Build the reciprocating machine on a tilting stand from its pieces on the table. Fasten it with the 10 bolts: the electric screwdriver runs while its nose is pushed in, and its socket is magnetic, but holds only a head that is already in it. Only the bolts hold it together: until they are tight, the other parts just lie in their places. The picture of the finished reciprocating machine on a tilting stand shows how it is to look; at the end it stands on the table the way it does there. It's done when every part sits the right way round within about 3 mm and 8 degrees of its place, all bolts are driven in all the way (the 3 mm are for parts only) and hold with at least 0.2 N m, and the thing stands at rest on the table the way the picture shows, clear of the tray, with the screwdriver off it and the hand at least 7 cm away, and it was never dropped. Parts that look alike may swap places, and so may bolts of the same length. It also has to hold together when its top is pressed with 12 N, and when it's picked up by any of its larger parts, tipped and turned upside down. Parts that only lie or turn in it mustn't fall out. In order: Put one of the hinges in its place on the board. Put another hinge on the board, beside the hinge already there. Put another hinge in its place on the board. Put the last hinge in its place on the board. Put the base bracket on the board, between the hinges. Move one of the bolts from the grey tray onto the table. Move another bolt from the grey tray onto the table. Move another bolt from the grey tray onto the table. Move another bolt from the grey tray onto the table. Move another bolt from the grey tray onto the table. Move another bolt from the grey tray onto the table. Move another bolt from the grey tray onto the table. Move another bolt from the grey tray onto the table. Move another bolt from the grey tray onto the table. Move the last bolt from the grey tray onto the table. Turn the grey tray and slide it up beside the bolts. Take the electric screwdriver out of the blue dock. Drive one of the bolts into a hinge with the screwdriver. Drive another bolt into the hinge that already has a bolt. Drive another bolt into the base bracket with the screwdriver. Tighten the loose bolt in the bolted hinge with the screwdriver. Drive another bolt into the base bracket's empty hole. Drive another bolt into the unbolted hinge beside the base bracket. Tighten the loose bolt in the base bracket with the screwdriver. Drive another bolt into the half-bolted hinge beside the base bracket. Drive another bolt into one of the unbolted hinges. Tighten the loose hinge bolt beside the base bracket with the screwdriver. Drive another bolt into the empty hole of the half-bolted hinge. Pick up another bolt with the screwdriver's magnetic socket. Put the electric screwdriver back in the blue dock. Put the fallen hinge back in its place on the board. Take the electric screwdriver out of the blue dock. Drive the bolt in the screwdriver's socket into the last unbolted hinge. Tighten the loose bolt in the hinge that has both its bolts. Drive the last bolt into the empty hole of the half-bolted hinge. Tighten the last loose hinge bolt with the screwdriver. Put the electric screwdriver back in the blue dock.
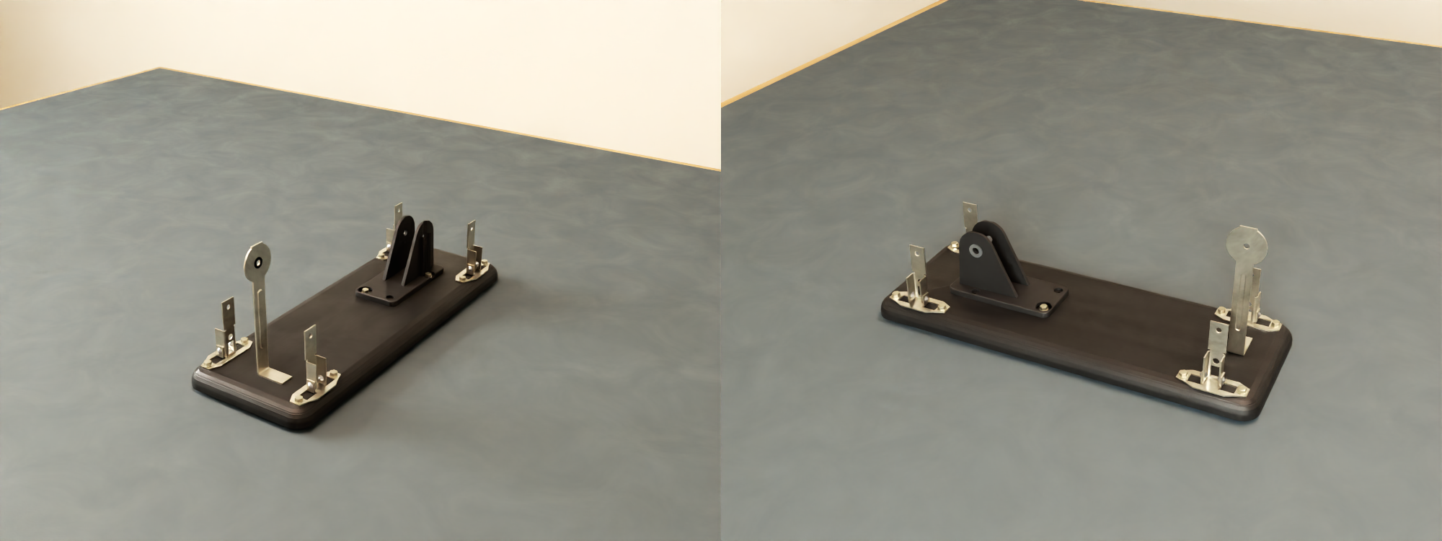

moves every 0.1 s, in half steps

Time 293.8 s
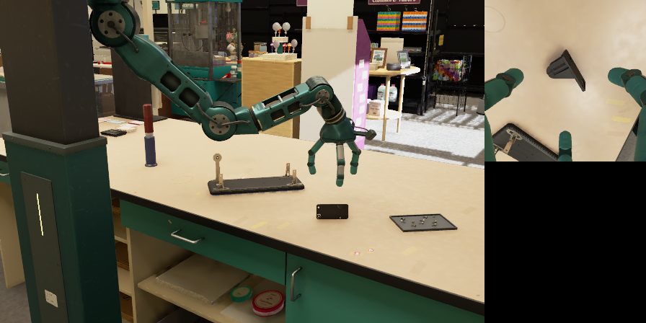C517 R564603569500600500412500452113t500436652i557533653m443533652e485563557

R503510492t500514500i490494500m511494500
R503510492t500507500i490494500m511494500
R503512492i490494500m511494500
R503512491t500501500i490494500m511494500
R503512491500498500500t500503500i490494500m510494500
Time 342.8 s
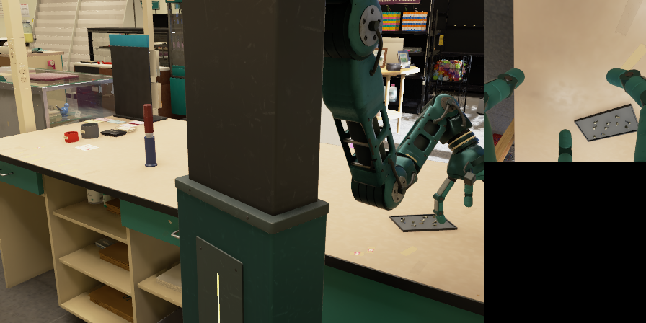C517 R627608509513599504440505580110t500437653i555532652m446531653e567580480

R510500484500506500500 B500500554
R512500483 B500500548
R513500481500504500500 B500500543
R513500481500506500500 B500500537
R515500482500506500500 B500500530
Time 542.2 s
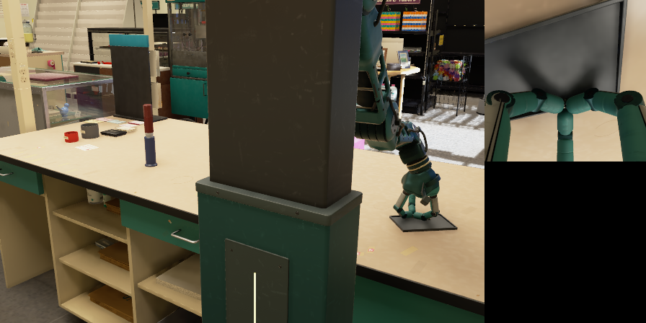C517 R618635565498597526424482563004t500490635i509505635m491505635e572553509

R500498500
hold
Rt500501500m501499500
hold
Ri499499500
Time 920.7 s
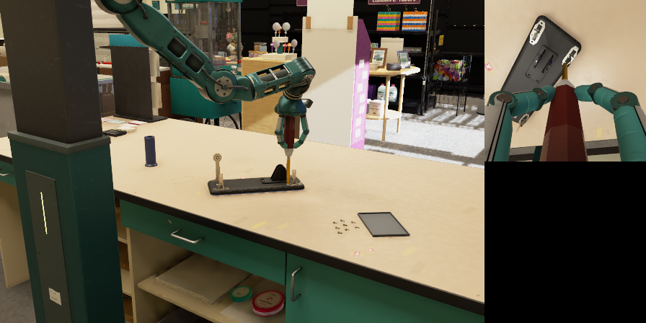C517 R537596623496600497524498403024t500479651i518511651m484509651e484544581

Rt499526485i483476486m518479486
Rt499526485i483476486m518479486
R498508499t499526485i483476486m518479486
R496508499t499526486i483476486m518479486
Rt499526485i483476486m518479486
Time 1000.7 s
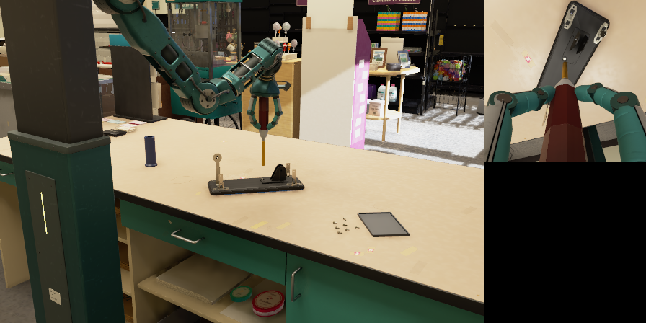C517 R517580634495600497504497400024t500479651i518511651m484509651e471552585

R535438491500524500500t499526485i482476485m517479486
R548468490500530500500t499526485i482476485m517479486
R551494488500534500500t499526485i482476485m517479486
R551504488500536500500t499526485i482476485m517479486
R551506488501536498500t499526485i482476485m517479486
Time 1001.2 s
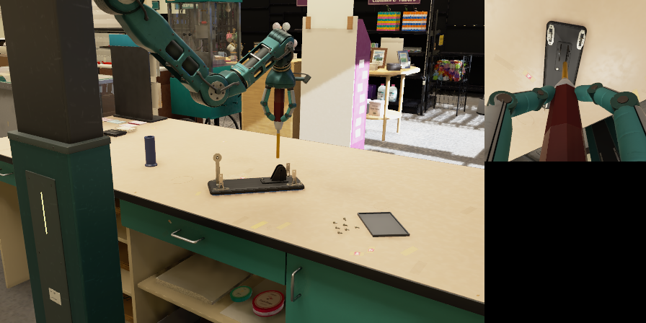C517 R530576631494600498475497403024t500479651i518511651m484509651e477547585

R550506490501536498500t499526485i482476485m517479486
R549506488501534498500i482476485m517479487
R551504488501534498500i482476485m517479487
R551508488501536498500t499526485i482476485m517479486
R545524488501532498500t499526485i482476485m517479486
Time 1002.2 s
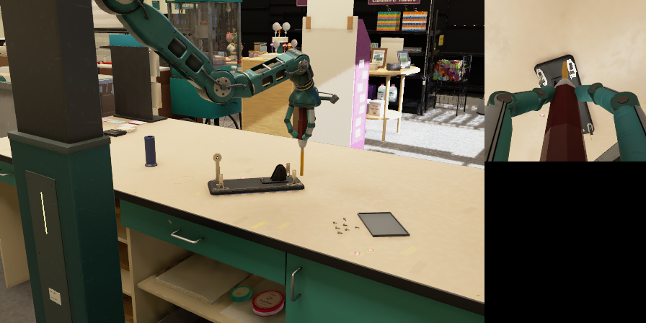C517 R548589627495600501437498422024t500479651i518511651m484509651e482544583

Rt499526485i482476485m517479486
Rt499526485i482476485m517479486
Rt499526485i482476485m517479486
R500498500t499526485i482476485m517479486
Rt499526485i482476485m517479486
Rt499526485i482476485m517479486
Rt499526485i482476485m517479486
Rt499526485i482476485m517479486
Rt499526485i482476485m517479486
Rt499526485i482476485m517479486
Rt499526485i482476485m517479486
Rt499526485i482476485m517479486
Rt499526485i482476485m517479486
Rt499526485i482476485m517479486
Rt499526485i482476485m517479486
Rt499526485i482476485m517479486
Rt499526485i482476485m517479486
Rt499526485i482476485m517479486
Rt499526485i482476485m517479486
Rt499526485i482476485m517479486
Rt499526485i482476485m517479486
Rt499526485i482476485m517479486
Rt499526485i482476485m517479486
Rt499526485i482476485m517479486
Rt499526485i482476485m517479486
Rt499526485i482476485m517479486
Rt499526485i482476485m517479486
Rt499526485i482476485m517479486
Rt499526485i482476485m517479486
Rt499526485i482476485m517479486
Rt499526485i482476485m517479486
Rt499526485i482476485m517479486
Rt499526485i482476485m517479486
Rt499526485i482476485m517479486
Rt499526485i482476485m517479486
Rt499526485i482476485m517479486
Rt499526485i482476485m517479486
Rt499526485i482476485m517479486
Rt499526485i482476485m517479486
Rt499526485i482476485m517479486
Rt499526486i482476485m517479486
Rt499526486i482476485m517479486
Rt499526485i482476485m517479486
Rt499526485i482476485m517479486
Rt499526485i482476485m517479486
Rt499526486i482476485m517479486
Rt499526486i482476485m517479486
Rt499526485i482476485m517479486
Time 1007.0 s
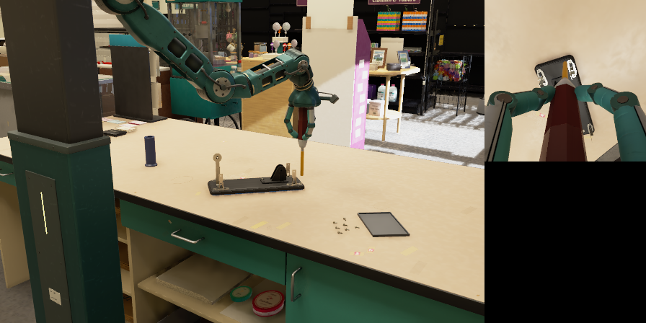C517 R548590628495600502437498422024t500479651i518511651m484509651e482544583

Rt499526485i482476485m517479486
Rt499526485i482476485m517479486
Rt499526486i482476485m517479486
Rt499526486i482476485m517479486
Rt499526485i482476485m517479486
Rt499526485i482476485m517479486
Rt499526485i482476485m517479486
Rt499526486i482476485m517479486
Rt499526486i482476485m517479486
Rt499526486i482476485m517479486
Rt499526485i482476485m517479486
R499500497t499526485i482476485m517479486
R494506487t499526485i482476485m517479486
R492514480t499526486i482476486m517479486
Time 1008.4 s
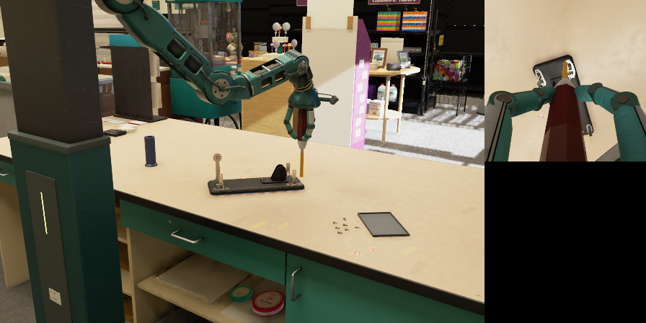C517 R547591626495600502437498422024t500479651i518511651m484509651e481545583

R493516485t499526486i482476486m517479486
R498512495t499526486i482476485m517479486
R498506499t499526486i482476485m517479486
R498502499t499526486i482476485m517479486
Rt499526486i482476485m517479486
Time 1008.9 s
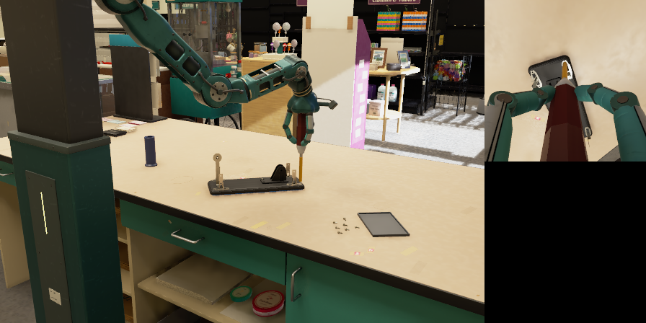C517 R547594625495600502437498422024t500479651i518511651m484509651e480547581

Rt499526486i482476485m517479486
Rt499526486i482476485m517479486
Rt499526486i482476485m517479486
Rt499526486i482476485m517479486
Rt499526486i482476485m517479486
Rt499526486i482476485m517479486
Rt499526486i482476485m517479486
Rt499526486i482476485m517479486
Rt499526486i482476485m517479486
Rt499526486i482476485m517479486
Rt499526486i482476485m517479486
Rt499526486i482476485m517479486
Rt499526486i482476485m517479486
R500498500t499526486i482476485m517479486
Rt499526486i482476485m517479486
R501502498t499526486i482476485m517479486
R501504498t499526486i482476485m517479486
R500506500t499526486i482476485m517479486
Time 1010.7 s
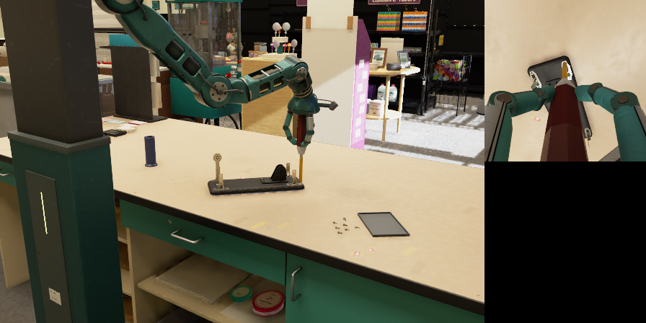C517 R547594625495600502437498422024t500479651i518511651m484509651e480547581

R500506500t499526486i482476485m517479486
R498510499t499526486i482476485m517479486
R498514499t499526486i482476485m517479486
R498514499t499526485i482476485m517479486
R498512499t499526485i482476485m517479486
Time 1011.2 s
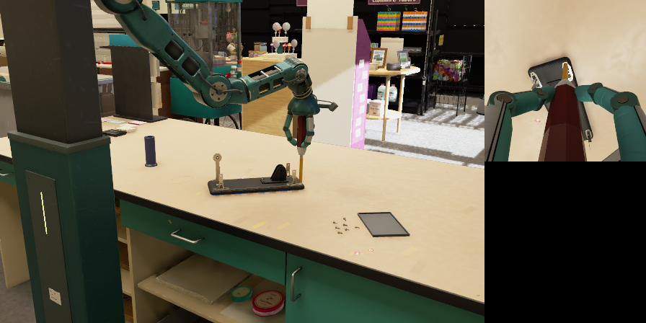C517 R547595625496600502437499422024t500479651i518511651m484509651e480547581

R498512499i482476485m517479486
R497510501i482476485m517479486
Ri482476485m517479486
R496508499499500502500i482476485m517479486
Ri482476485m517479486
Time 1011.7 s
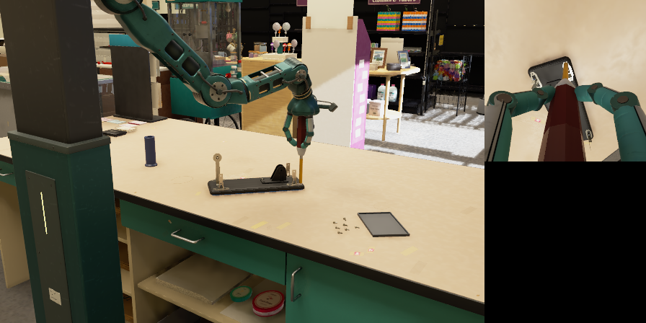C517 R547596625495600502437499422024t500479651i518511651m484509651e480547581

R497508497i482476485m517479486
R499508496i482476485m517479486
Ri482476485m517479486
Ri482476485m517479486
R500508500i482476485m517479486
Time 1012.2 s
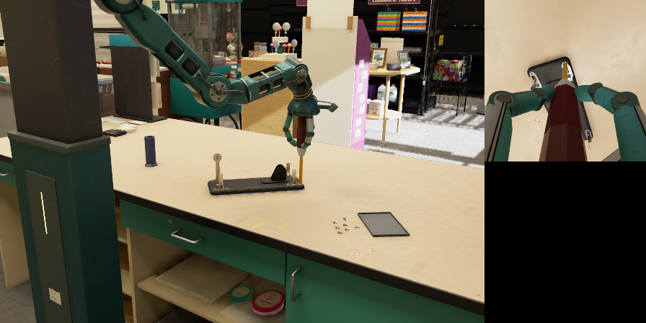C517 R547596625495600502437499422024t500479651i518511651m484509651e480547581

Ri482476485m517479486
Ri482476485m517479486
R498508499i482476485m517479486
Ri482476485m517479486
Ri482476485m517479486
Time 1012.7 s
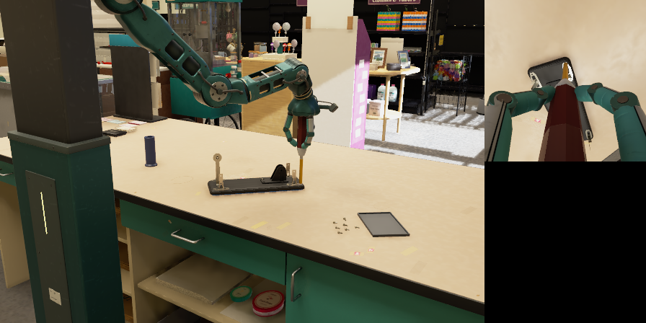C517 R547596625495600502437499422024t500479651i518511651m484509651e480547581

R498510499i482476485m517479486
Ri482476485m517479486
R496510499i482476485m517479486
Ri482476485m517479486
R498512499i482476485m517479486
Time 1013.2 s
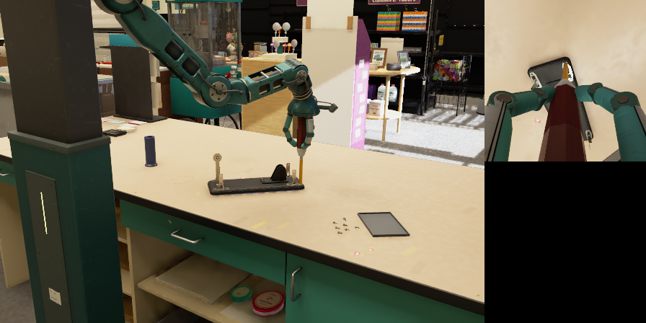C517 R547596625495600502437499422024t500479651i518511651m484509651e480547581

Ri482476485m517479486
Ri482476485m517479486
Rt499526486i482476486m517479487
Rt499526486i482476486m517479487
Rt499526485i482476485m517479486
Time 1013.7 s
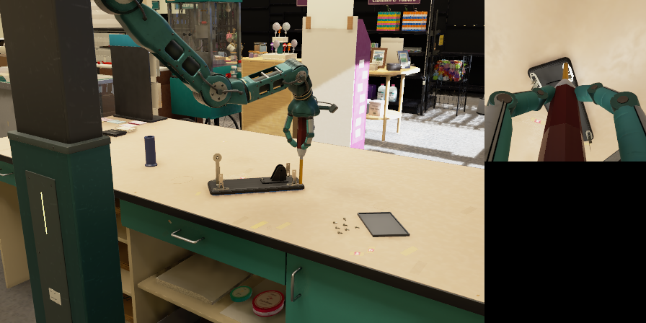C517 R547596625495600502437499422024t500479651i518511651m484509651e480547581

Rt499526485i482476485m517479486
Rt499526485i482476485m517479486
Rt499526485i482476485m517479486
Rt499526486i482476486m517479487
R499510497t499526485i482476485m517479486
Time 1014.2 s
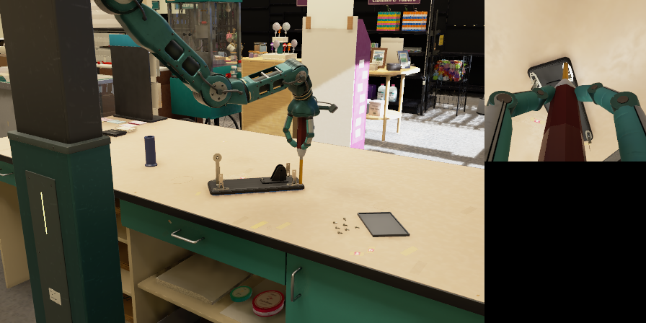C517 R547596625495600502438499422024t500479651i518511651m484509651e480547581

Rt499526485i482476485m517479486
Rt499526485i482476485m517479486
Rt499526485i482476485m517479486
Rt499526485i482476485m517479486
Rt499526485i482476485m517479486
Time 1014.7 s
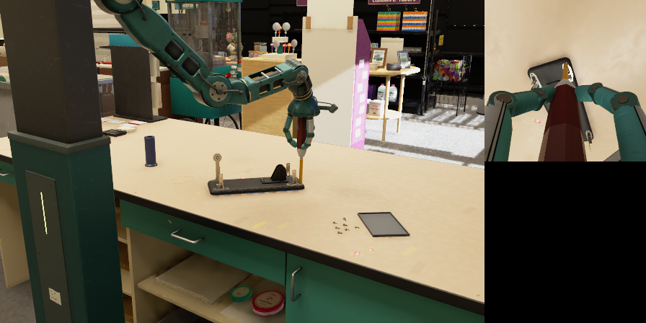C517 R547596625495600502437499422024t500479651i518511651m484509651e480547581

Rt499526485i482476485m517479486
Rt499526485i482476485m517479486
Rt499526485i482476485m517479486
Rt499526485i482476485m517479486
Rt499526485i482476485m517479486
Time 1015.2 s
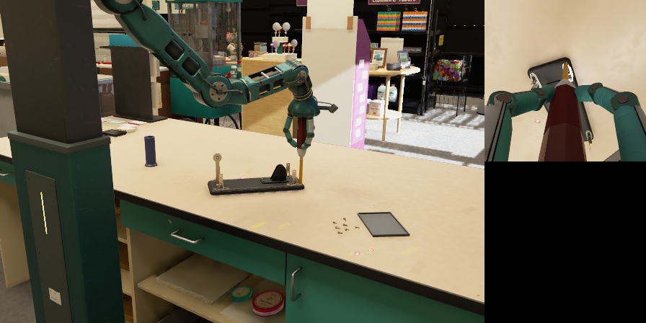C517 R547596625495600502437499422024t500479651i518511651m484509651e480547581

Rt499526485i482476485m517479486
Rt499526485i482476485m517479486
Rt499526485i482476485m517479486
Rt499526485i482476485m517479486
Rt499526485i482476485m517479486
Rt499526485i482476485m517479486
Rt499526485i482476485m517479486
Rt499526485i482476485m517479486
Rt499526485i482476485m517479486
Rt499526485i482476485m517479486
Rt499526485i482476485m517479486
Rt499526485i482476485m517479486
Rt499526485i482476485m517479486
Rt499526485i482476485m517479486
Rt499526485i482476485m517479486
Rt499526485i482476485m517479486
Rt499526485i482476485m517479486
Rt499526485i482476485m517479486
Rt499526485i482476485m517479486
Rt499526485i482476485m517479486
Rt499526485i482476485m517479486
Rt499526485i482476485m517479486
Rt499526485i482476485m517479486
Rt499526485i482476485m517479486
Rt499526485i482476485m517479486
Rt499526485i482476485m517479486
Rt499526485i482476485m517479486
Ri482476486m517479487
Ri482476486m517479487
Rt499526485i482476485m517479486
Rt499526485i482476485m517479486
Rt499526485i482476485m517479486
R496508499t499526485i482476485m517479486
R496490499t499526485i482476485m517479487
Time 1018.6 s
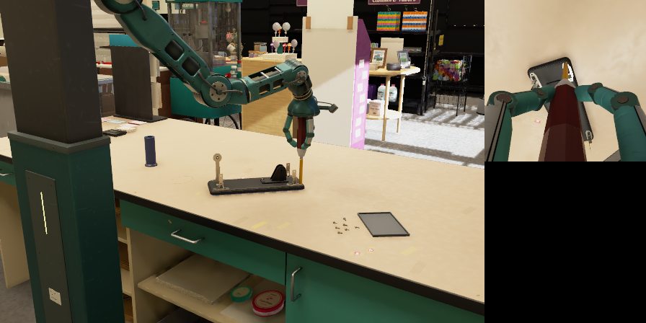C517 R547596625495600502437499422024t500479651i518511651m484509651e480547581

R498468495t499526485i482476485m517479486
R496462475501490496500t499526485i482476485m517479486
R493466449505478491500t499526485i482476485m517479486
R486490425508470490500t499526485i482476485m517479486
R486510414511468487500t499526485i482476485m517479486
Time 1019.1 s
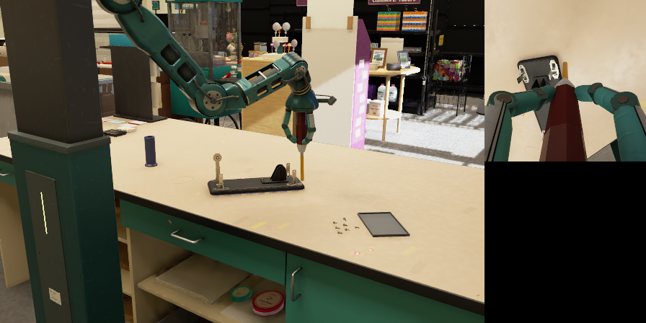C517 R545591613501600506451506413024t500479651i518511651m484509651e477551574

R486520412513470481500t499526485i482476485m517479486
R486518414514474477500t499526485i482476485m517479486
R485512416514480473500t499526485i482476485m517479486
R482508419514484471500t499526485i482476485m517479486
R483502422513488469500t499526485i482476485m517479486
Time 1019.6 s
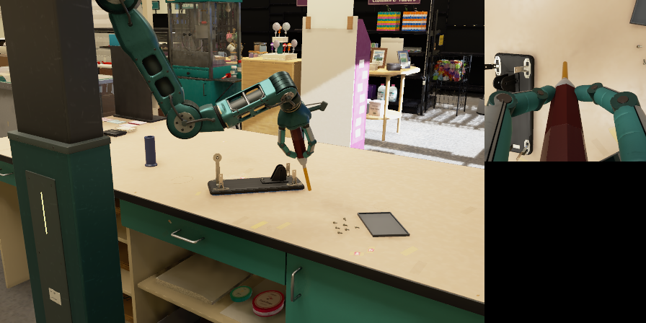C517 R542594591522595521474527407024t500479651i518511651m484509651e463562559

R484500424512494466500t499526485i482476485m517479486
R484500426511498464500t499526485i482476485m517479486
R482500430509500463500t499526485i482476485m517479486
R485504433506504464500t499526485i482476485m517479486
R487510436506508466500t499526485i482476485m517479486
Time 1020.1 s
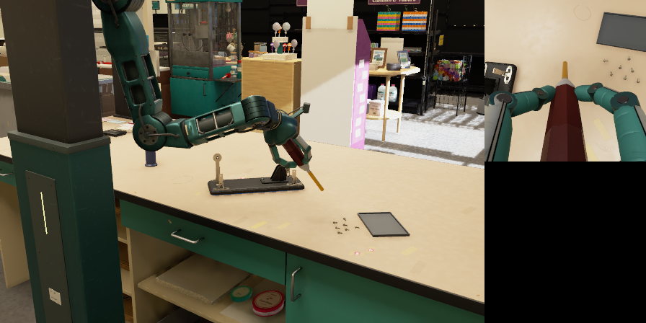C517 R539595572552580529485542411024t500479651i518511651m484509651e444568552

R488524438504512465500t499526485i482476485m517479486
R488536443500516464500t499526485i482476485m517479486
R488548445497518465500t499526485i482476485m517479486
R487552447495518466500t499526485i482476485m517479486
R489556447494520470500t499526485i482476485m517479486
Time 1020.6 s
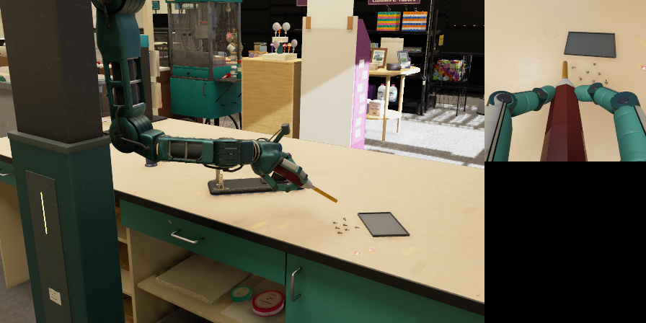C517 R537605557578559520486547413024t500479651i518511651m484509651e429570554

R488558449493522472500t499526485i482476485m517479486
R491554454492520474500t499526485i482476485m517479486
R492548463493518478500t499526485i482476485m517479486
R500540477495512485500t499526486i482476486m517479486
R508534490t499526486i482476486m517479486
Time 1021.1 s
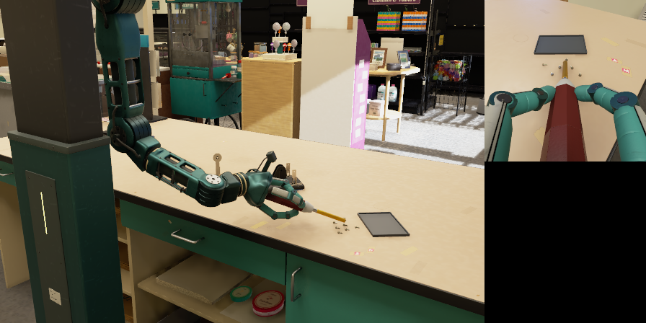C517 R536618546590543504482546413024t500479651i518511651m484509651e428570555

R508520496498502499500t499526486i482476486m517479486
Rt499526485i482476485m517479486
R499498502500500500500t499526485i482476485m517479486
Rt499526485i482476485m517479486
Rt499526486i482476486m517479486
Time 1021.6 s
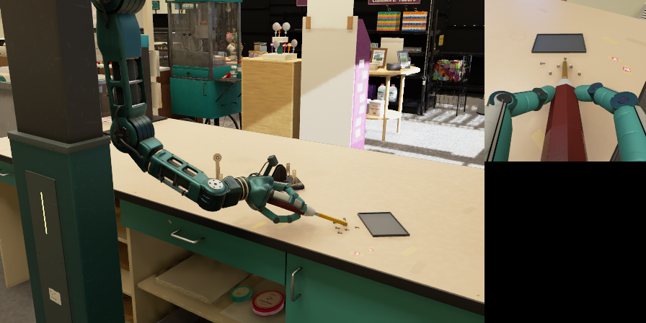C517 R536620546590543504482546413024t500479651i518511651m484509651e430570554

Rt499526486i482476486m517479486
Rt499526485i482476485m517479485
Rt499526485i482476485m517479486
R498500499t499526485i482476485m517479486
Rt499526486i482476485m517479486
Rt499526485i482476485m517479485
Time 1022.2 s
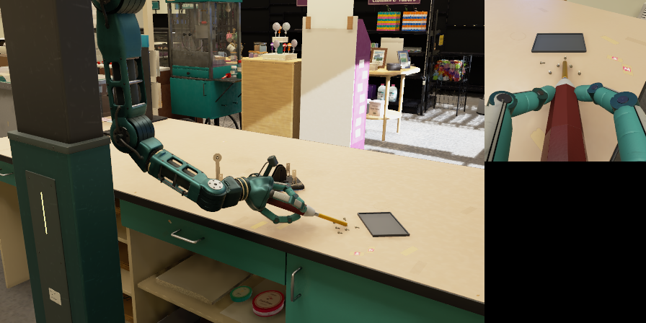C517 R536620546590543504482546413024t500479651i518511651m484509651e430570554

R500498500t499526485i482476485m518479485
Rt499526485i482476485m517479485
Rt499526486i482476485m517479486
Rt499526486i482476485m517479486
Rt499526485i482476485m518479485
Rt499526485i482476485m518479485
Rt499526485i482476485m518479485
Rt499526486i482476486m517479486
Rt499526486i482476486m518479486
Rt499526485i482476485m518479485
Rt499526485i482476485m518479485
Rt499526485i482476485m518479485
Ri482476485m518479485
Ri482476485m518479485
Ri482476485m518479485
Ri482476485m518479485
Ri482476485m518479485
Ri482476485m518479485
Ri482476485m518479485
Ri482476485m518479485
Ri482476485m518479485
Ri482476485m518479485
Ri482476485m518479485
Ri482476485m518479485
Ri482476485m518479485
R502498501i482476485m518479485
R513496500499500502500i482476485m518479485
R525496496i482476485m518479485
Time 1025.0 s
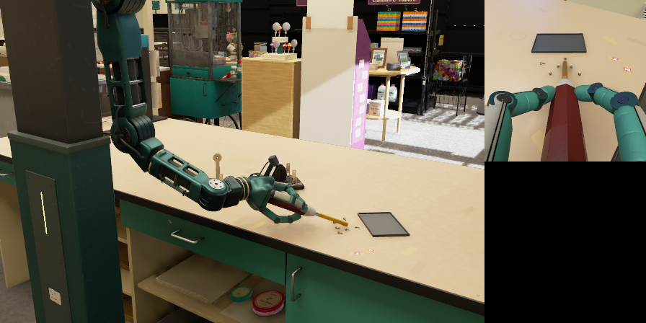C517 R538620546590544503481546413024t500479651i518511651m484509651e430570553

R526498488i482476485m518479485
R522500480i482476485m518479485
R516504484i482476485m518479485
R510506495i482476485m518479485
R506504502t499526486i482476485m518479485
